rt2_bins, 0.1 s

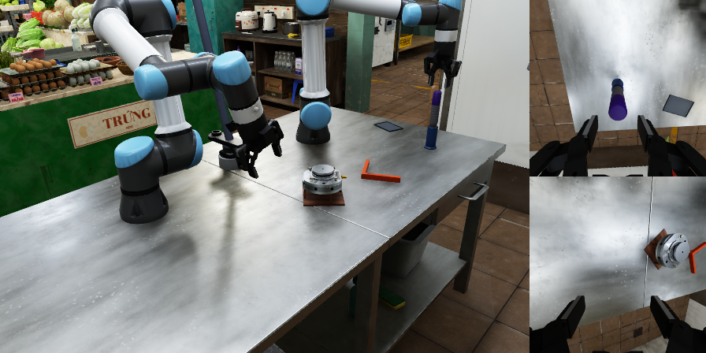R 463 -264 231, -1 34 -94, 1 94 34, 85. L 495 639 269, 0 -1 -100, -100 6 0, 55. Camera 1184 -959 673, -65 62 -43, 70 71 -4

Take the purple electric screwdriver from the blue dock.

0 128 128 128 128 128 128 1 128 128 128 128 128 128 91
